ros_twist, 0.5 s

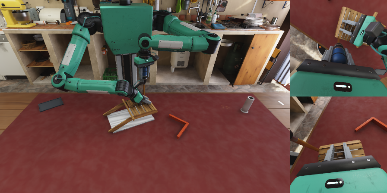R 461 49 98, -13 74 -66, 99 17 0, 30. L 389 43 241, 0 -1 -100, 29 -96 1, 36. Base. Camera 1194 -165 700, -77 21 -60, 25 97 1

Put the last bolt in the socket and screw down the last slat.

right_twist: {linear: {x: 0.002, y: 0.001, z: 0.008}, angular: {x: 0.02, y: 0.00, z: 0.00}}
right_gripper: {position: 0.030}
left_twist: {linear: {x: 0.000, y: -0.001, z: -0.003}, angular: {x: 0.00, y: 0.00, z: 0.00}}
left_gripper: {position: 0.026}
cmd_vel: {linear: {x: 0.000, y: 0.000}, angular: {z: 0.000}}
